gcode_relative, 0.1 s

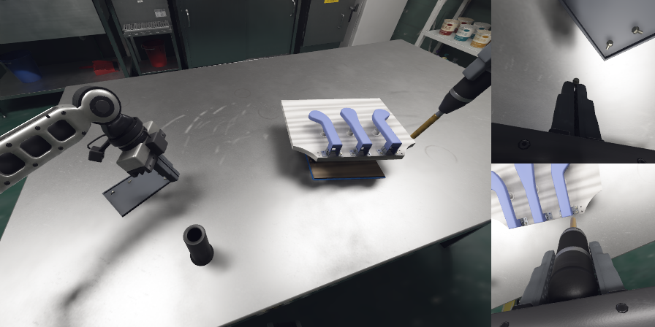R 427 -405 1062, 17 10 -98, -3 -99 -10, 37. L 458 143 815, -4 -40 -91, 100 -9 -1, 2. Base. Head -4 48. Camera 119 -6 1220, 67 -5 -74, -7 -100 0

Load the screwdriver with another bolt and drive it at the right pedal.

T1 G91 G1 X3.1 Y16.7 Z3.0 A-0.2 B1.1 C-0.1 S26.6
T2 G91 G1 X0.3 Y-6.7 Z2.1 A-1.6 B3.8 C6.6 S0.1
